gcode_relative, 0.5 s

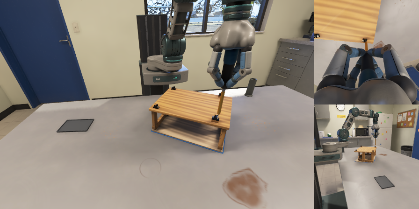R 650 127 285, 5 1 -100, 96 29 5, 16, tips 0 -17 154, 17 0 155, 0 18 155, -17 0 155. Base. Camera 1024 -125 448, -86 10 -51, 14 99 -4

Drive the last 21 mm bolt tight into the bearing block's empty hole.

G91 G1 X-0.4 Y0.0 Z7.6 A0.0 B0.0 C0.0 S1.2
M100 (thumb) 0.0 -0.1 -0.9
M100 (ring) 0.0 0.0 -1.0
